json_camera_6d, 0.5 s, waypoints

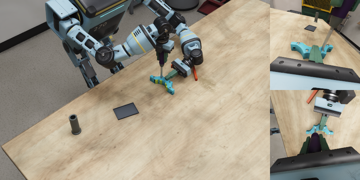R 142 -163 1698, 6 68 73, 85 35 -39, 29. L 176 -66 1770, -80 57 -18, -54 -57 62, 0. Base. Camera 1251, -4 -71 -70
{"right": {"position": [0.142, -0.163, 1.698], "rotation": [0.521, -0.642, 0.563, 0.852, 0.345, -0.394], "gripper": 0.029}, "left": {"position": [0.176, -0.066, 1.770], "rotation": [-0.248, -0.599, -0.761, -0.541, -0.566, 0.622], "gripper": 0.000}, "base": [0.000, 0.000, 0.000]}

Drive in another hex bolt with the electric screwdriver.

{"right": {"position": [0.145, -0.158, 1.703], "rotation": [0.520, -0.658, 0.544, 0.851, 0.347, -0.394], "gripper": 0.000}, "left": {"position": [0.177, -0.056, 1.782], "rotation": [-0.270, -0.570, -0.776, -0.541, -0.577, 0.612], "gripper": 0.000}, "base": [0.000, 0.000, 0.000]}
